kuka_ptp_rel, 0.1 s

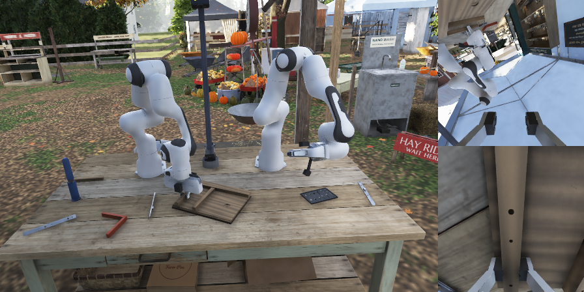R joints 37 19 -1 153 3 9 -119, 390 -123 32, 0 0 -100, 47 88 0, 18. L joints -44 11 4 148 69 104 -183, 421 394 240, 28 -95 10, 87 30 39, 37. Camera 1645 69 798, -93 -1 -38, 1 100 -5

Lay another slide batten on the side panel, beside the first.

R: PTP_REL {A1 -0.03, A2 0.33, A3 0.03, A4 -0.08, A5 0.01, A6 -0.24, A7 -0.02}
R: GRIP(0.0)
